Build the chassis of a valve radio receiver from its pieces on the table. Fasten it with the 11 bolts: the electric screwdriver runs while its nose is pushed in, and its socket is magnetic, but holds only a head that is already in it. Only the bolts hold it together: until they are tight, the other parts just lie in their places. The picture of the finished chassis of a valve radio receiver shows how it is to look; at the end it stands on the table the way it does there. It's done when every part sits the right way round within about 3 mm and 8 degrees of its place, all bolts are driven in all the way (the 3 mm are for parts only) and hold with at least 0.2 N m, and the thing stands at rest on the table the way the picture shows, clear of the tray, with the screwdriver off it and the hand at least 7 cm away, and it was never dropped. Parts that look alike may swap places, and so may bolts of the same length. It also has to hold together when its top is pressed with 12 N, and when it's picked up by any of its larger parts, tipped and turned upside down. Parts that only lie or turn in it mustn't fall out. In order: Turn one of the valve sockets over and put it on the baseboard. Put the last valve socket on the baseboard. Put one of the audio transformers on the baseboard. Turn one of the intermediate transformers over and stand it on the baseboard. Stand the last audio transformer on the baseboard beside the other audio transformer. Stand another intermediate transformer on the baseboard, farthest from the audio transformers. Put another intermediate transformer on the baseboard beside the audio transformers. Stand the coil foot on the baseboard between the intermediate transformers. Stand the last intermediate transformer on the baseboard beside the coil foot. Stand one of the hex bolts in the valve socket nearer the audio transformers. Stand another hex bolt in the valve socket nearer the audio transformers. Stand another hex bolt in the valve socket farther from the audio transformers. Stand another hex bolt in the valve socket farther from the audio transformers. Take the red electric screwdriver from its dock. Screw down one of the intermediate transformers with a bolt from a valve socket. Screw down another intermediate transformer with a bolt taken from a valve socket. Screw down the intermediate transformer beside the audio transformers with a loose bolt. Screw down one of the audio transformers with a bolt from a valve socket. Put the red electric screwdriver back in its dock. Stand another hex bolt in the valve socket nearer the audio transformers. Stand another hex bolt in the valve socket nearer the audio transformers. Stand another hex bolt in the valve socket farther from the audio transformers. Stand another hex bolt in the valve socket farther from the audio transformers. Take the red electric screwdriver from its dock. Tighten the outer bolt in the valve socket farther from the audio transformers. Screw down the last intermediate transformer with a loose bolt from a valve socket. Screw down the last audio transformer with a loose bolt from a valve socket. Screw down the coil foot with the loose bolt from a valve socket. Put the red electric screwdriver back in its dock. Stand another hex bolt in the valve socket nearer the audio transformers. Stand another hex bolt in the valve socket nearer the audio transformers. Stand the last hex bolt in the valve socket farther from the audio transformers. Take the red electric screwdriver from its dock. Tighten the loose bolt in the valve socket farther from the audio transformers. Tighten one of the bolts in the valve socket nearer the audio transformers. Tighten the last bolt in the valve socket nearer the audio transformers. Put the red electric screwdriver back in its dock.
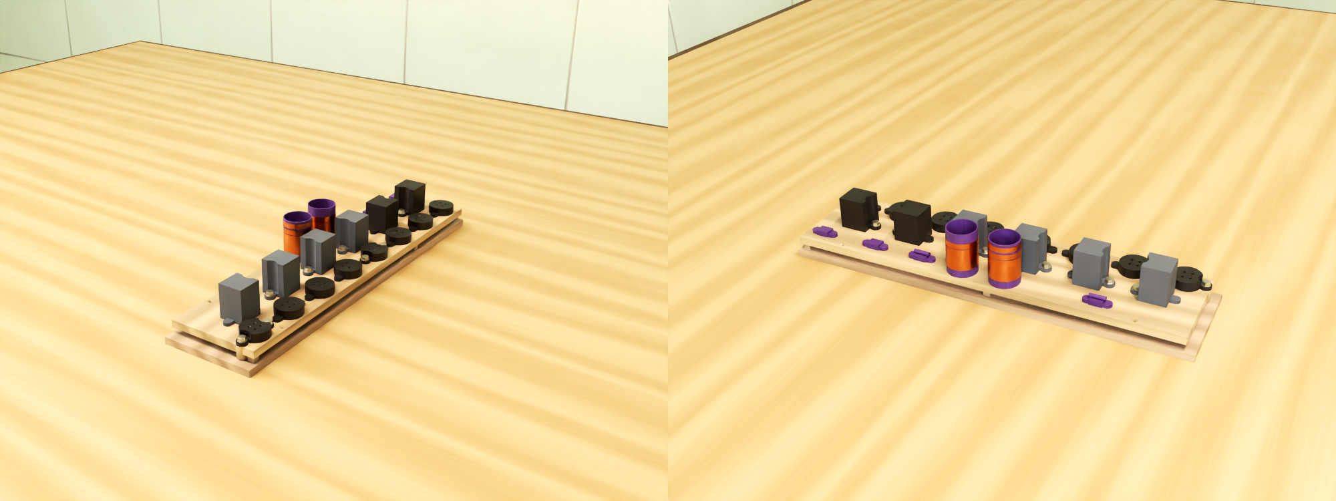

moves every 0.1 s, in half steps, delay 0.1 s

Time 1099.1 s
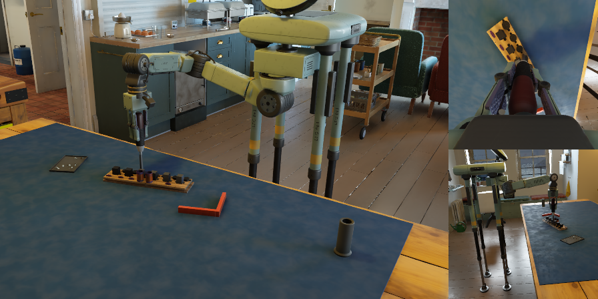C522 R429636617500600500568500573030e475589694

R500498500500466500500
R500498500501466502500
R500498500501466502500
R500500500500468500500
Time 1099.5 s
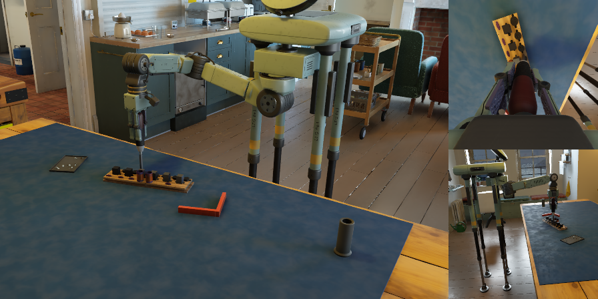C522 R429636617500600500546500589030e474590694

R500500500500466500500
R500498500501470502500
R500498500501482502500
hold
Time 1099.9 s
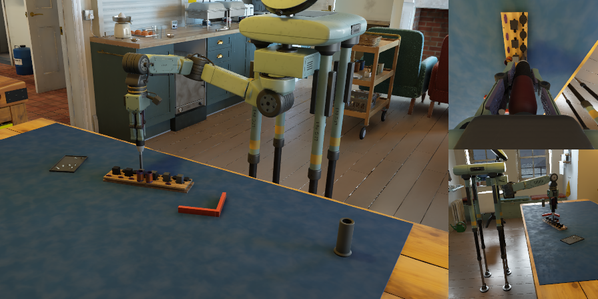C522 R429636617500600500523500597030e474592694

hold
hold
hold
hold
R502498499
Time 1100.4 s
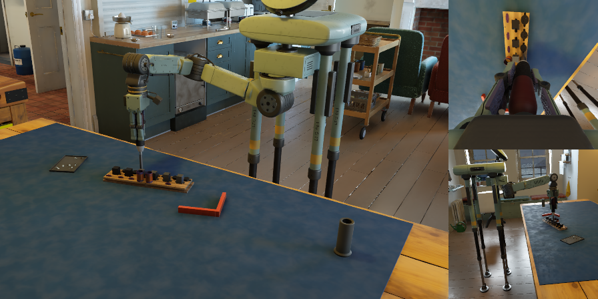C522 R429636617500600500521500598030e474592694

R502496499
R500494500
hold
hold
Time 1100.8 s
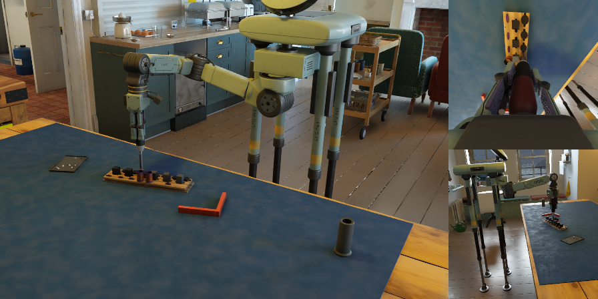C522 R429635617500600500521500598030e474592694

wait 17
R500494500
R502492501
R502490501
R500488500
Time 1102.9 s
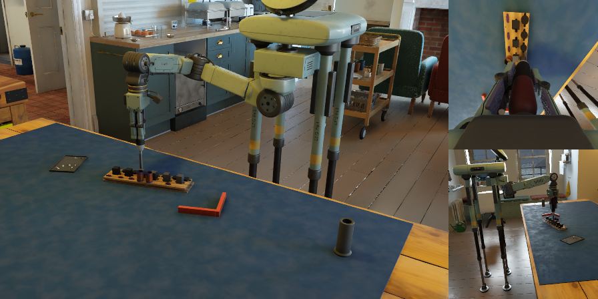C522 R429635617500600500521500598030e474591694

R498476501
R494466500
R469462493
R443468486
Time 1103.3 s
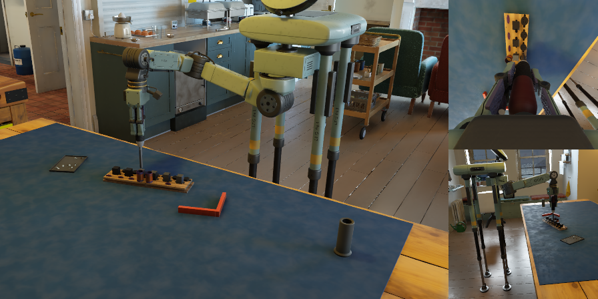C522 R429630617500600500521500598030e474589693

R434488489
R436504495500500500500
R460518498
R485524498
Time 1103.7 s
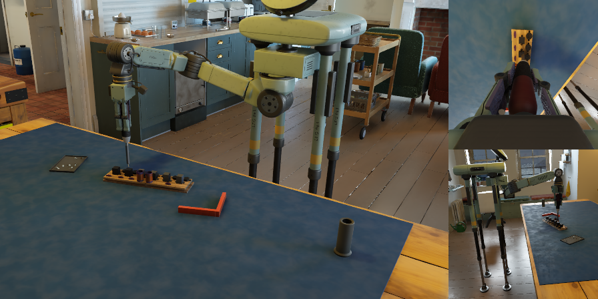C522 R416627615501600500521500598030e470588683

R498516501
R501504502
hold
hold
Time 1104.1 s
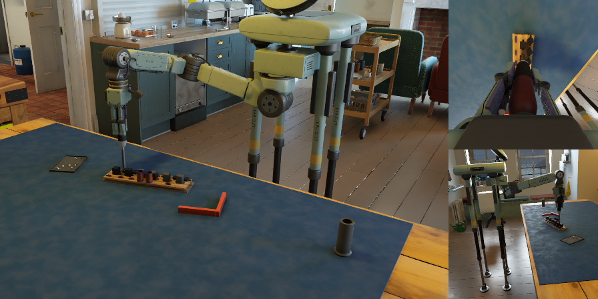C522 R414631615500600500521500598030e470590683

hold
hold
hold
hold
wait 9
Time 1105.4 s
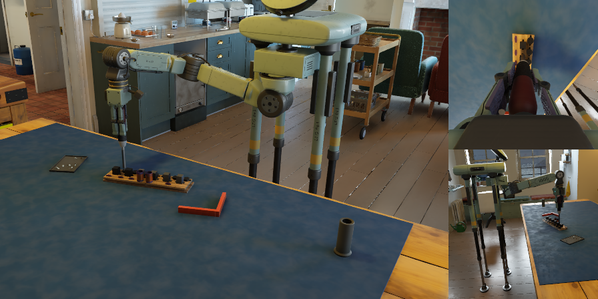C522 R414631615500600500521500598030e469590683

hold
hold
hold
hold
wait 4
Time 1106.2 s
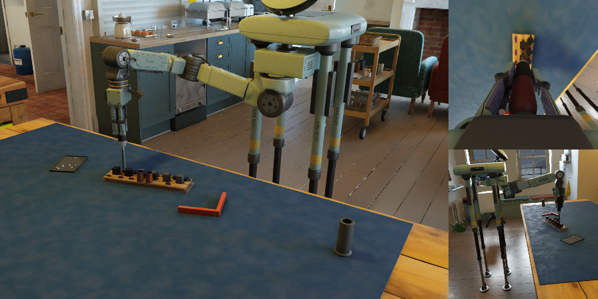C522 R414631615500600500521500598030e469590683

hold
hold
hold
hold
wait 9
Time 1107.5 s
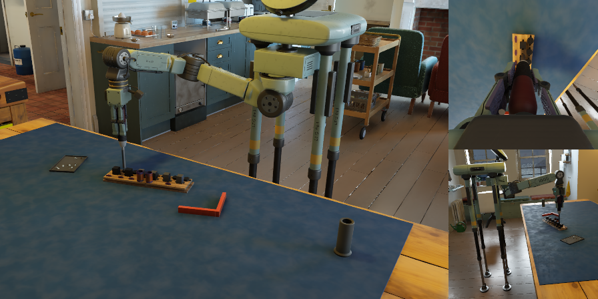C522 R414631615500600500521500598030e469590683

hold
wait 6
R499500498
R499502496
R501506498
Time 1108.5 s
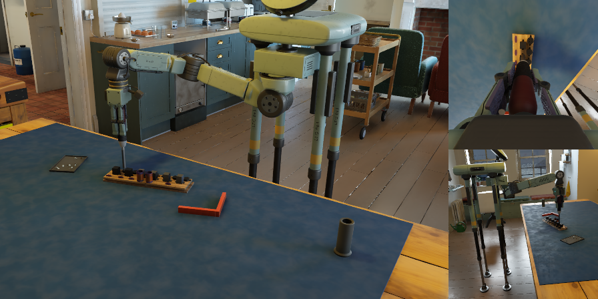C522 R414631615500600500521500598030e469590683

R502508499
R504508499
R504508499
R502506499
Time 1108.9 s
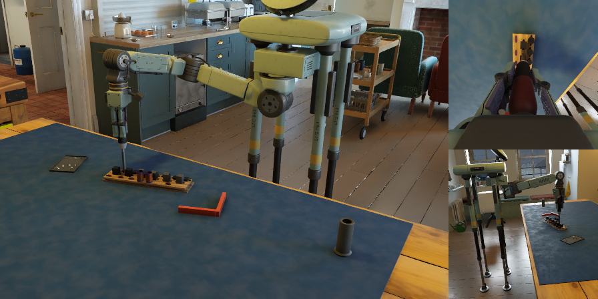C522 R414633615501600500521500598030e469591683

R500504500
R499502498
R499502498
R500502500
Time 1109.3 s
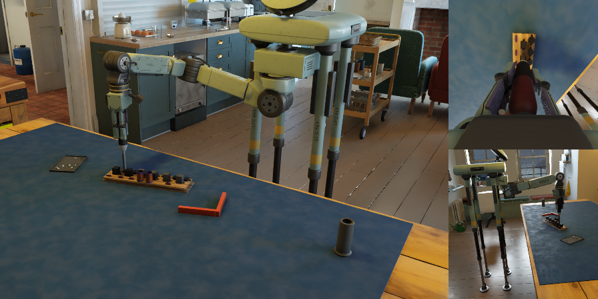C522 R414634614500600500521500598030e469592683

R500502500
R502502499
R502502501
R501502502
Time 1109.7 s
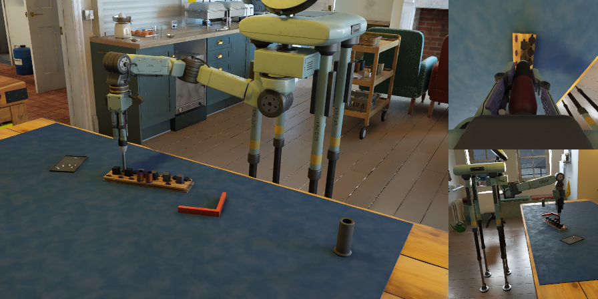C522 R414635614500600500521500598030e469592684

R500502500
R500502500
R500504500
R500506500
R500498500
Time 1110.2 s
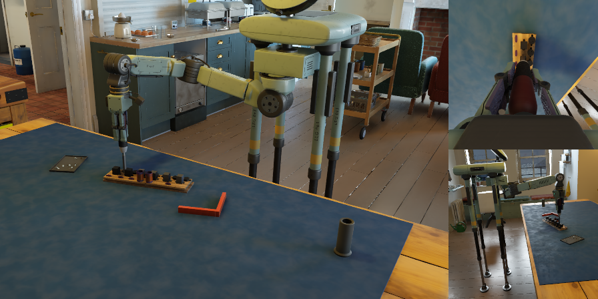C522 R414636614500600500521500598030e469593684

hold
hold
hold
hold
hold
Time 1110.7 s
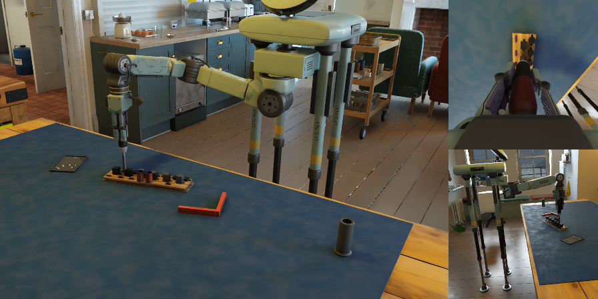C522 R414636614500600500521500598030e469593684

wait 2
R500500500
R500504500
R500508500
R500512500
R500514500
hold
R500510500
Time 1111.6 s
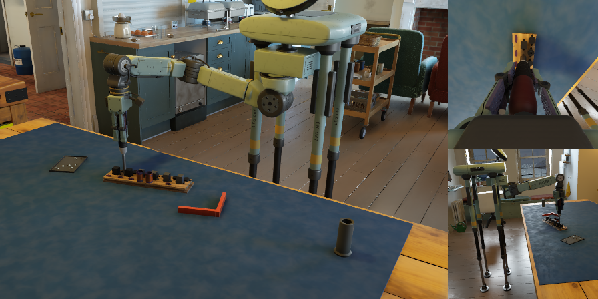C522 R414637614500600500521500598030e469593684

R500510500
hold
R500510500
hold
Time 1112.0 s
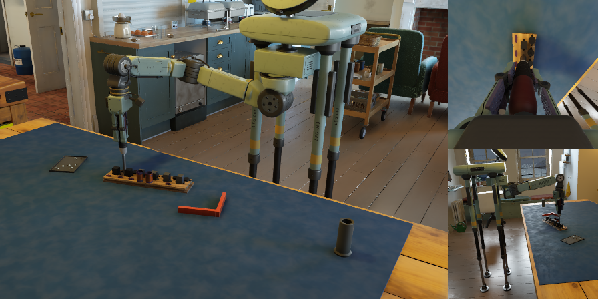C522 R414637614500600500521500598030e469593684

R499510498
hold
R500510500
hold
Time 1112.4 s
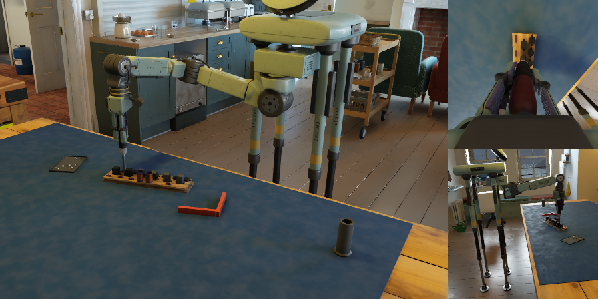C522 R414637614500600500521500598030e469593684

R498512501
hold
hold
hold
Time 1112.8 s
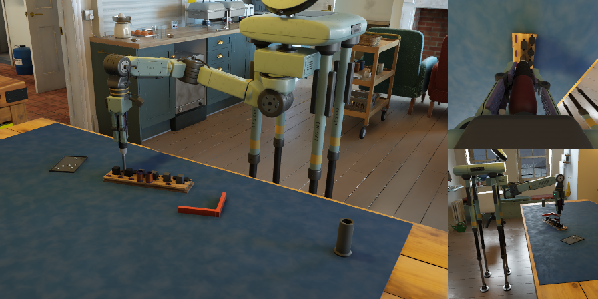C522 R414637614501600500521500598030e469593684

hold
hold
R500510500
hold
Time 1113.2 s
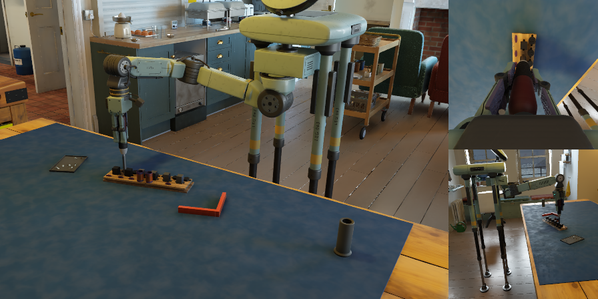C522 R414637614501600500521500598030e469593684

R498510501
hold
hold
R500510500
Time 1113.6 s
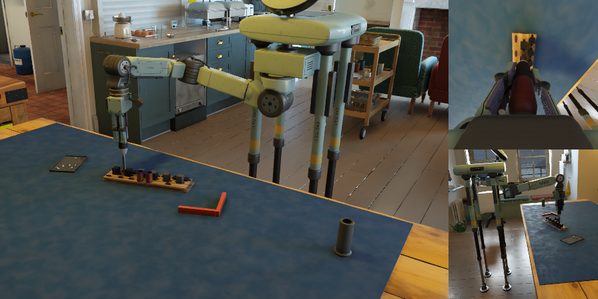C522 R414638614501600500521500598030e469594684

R500512500
hold
R500512500
hold
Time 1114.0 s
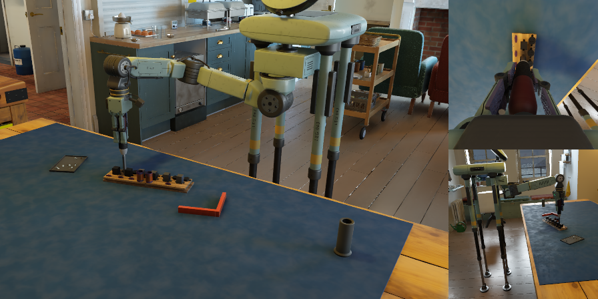C522 R414638614500600500521500598030e469594684

R499512498
hold
hold
R500512500
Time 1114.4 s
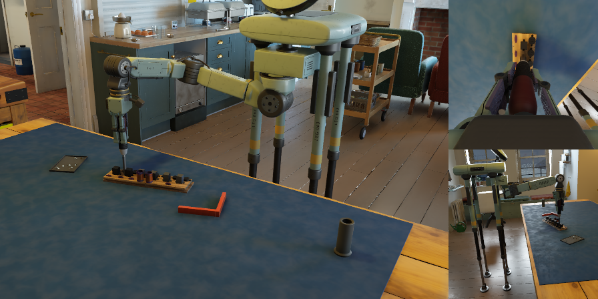C522 R414638614500600500521500598030e469594684

hold
R500512500
R498514501
hold
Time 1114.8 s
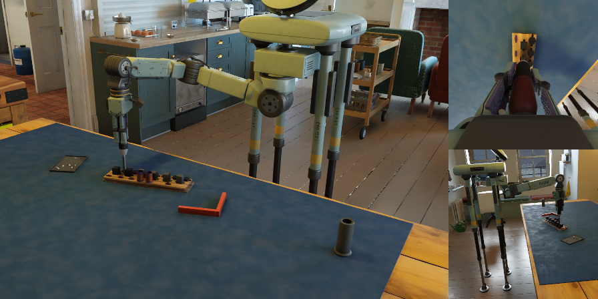C522 R415638614500600500520500598030e469594684

hold
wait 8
R500510500
R498502499
R494496500499500496500
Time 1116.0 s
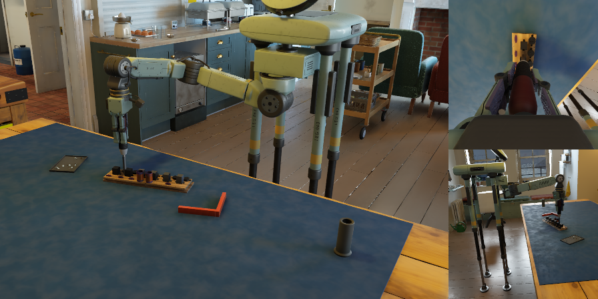C522 R414638614500600500521500598030e469594684

R485500505496500489500
R476504505495500483500
R472508504494500479500e487498464
R472508504496500480500
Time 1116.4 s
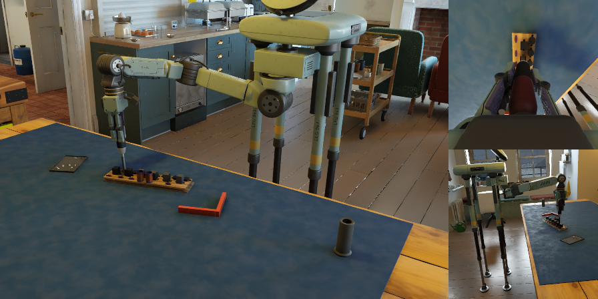C522 R411637615509600498521500598030e467595680

R474506504494500481500e488498454
R475510506494500479500e489500449
R473510506494500479500
R475510506494498481500
